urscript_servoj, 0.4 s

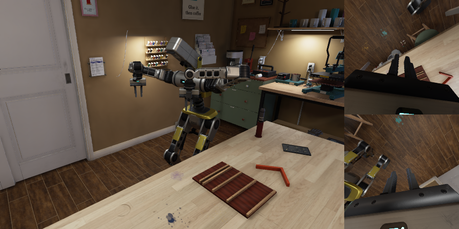R joints 113 55 -92 113 -72 100 8, 383 -224 255, 0 0 -100, 77 -64 0, 27. L joints 134 52 -118 113 -63 88 89, 384 222 257, 1 0 -100, -57 82 0, 15. Torso joints 344. Base. Camera 1352 924 679, -71 -61 -36, -65 76 0
servoj([1.9669, 0.9666, -1.6137, 1.9683, -1.2502, 1.7426, 0.1468]) # right
rq_move(192) # right
servoj([2.3351, 0.9030, -2.0660, 1.9657, -1.1083, 1.5298, 1.5483]) # left
rq_move(219) # left
set_torso([0.344])
set_base([0.000, 0.000, 0.0000])

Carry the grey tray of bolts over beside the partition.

servoj([1.9409, 0.8451, -1.6021, 1.8912, -1.2568, 1.7223, 0.1101]) # right
servoj([2.3848, 1.0305, -2.0882, 2.0375, -1.1364, 1.5828, 1.5961]) # left
set_base([0.026, 0.002, 0.1471])
